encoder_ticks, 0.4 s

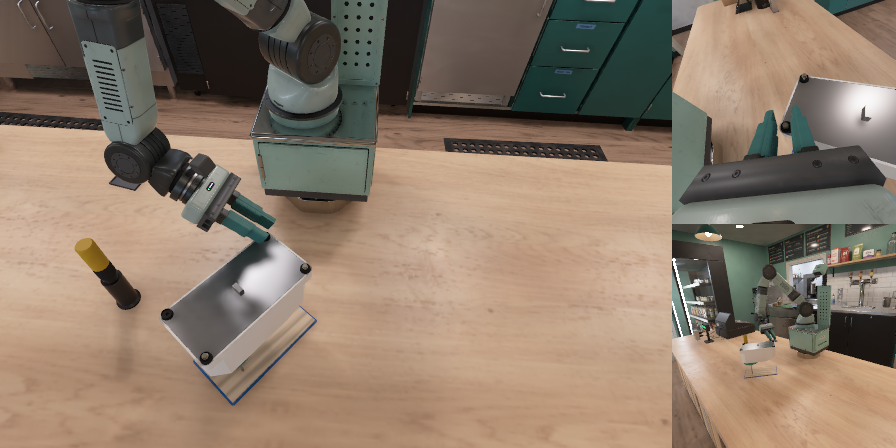R joints 39 37 2 131 57 62 13, 319 -59 220, 16 83 -54, 98 -19 0, 22. Camera 726 97 756, -62 -5 -78, -8 100 1
2494,2469,2075,3540,2700,2751,2193,22

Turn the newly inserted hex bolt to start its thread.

2390,2356,2045,3578,2660,2605,2312,22
